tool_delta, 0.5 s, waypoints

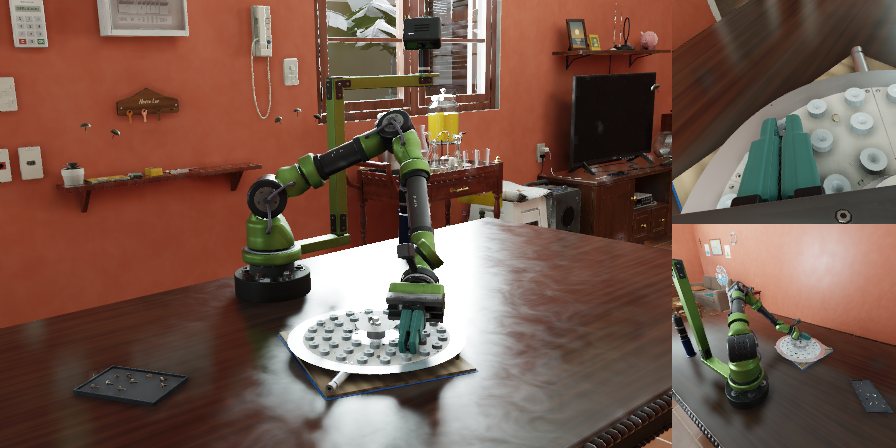R 104 427 1047, -24 40 -88, -97 1 26, 6. Camera 1228, -1 21 98, 100 3 0

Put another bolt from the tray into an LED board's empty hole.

R500502501500500500494
